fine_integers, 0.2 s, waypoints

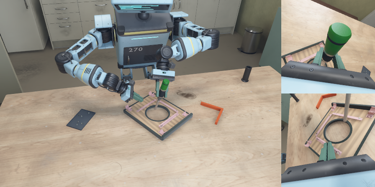R 510 -92 91, 2 74 -67, 96 -20 -19, 2. L 637 -11 206, 66 -21 -72, -11 -98 18, 31. Base. Camera 1480 -264 876, -79 14 -60, 18 98 -1
50982,-9217,9141,-19252,-14352,-6667,162,63708,-1077,20624,27381,-499,10493,3091,0,0,0

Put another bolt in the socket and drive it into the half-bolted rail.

49831,-9630,9813,-19523,-13109,-6009,23,60739,-747,21440,28281,3391,8562,0,4,20,1
